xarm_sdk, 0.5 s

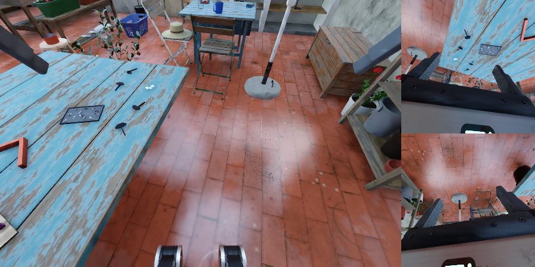R 359 -311 347, 44 -1 -90, 1 100 -1, 110. L 359 309 347, 44 0 -90, 0 100 0, 110. Base. Head 0 50. Camera 118 0 469, 64 0 -77, 0 -100 0
right.set_servo_cartesian([359.2, -311.1, 347.0, -179.5, 26.3, 179.9])
right.set_gripper_position(850)
left.set_servo_cartesian([359.3, 308.8, 346.9, -179.9, 26.0, 179.8])
left.set_gripper_position(850)
base.move(0.0, 0.0, 0.0)
head.move(-0.1, 49.9)

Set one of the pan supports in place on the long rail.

right.set_servo_cartesian([358.5, -311.1, 347.3, -179.5, 26.4, 179.9])
left.set_servo_cartesian([358.6, 308.8, 347.3, -179.9, 26.1, 179.8])
base.move(62.4, 0.0, 0.0)
